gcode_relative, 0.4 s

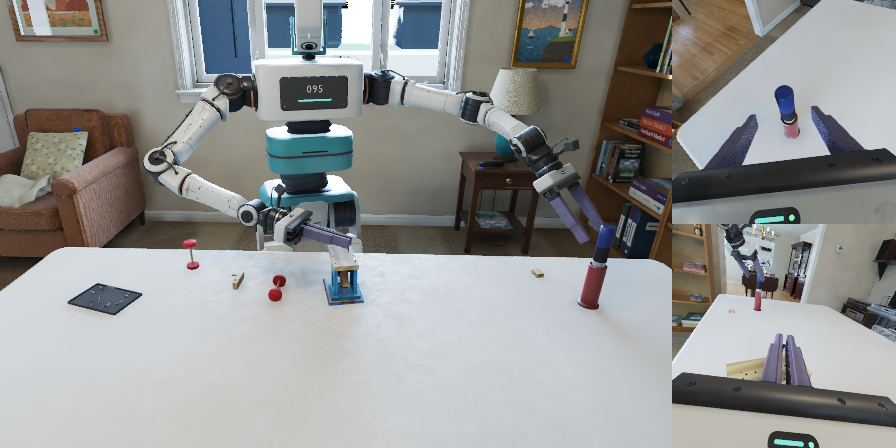R 535 -7 147, 56 82 -15, 83 -56 3, 6. L 700 552 187, 62 35 -71, 48 -88 -1, 89. Base. Camera 1511 -280 642, -89 22 -40, 24 97 0

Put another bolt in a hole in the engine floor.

T1 G91 G1 X-7.8 Y13.3 Z-8.8 A-0.2 B-0.3 C0.0 S0.0
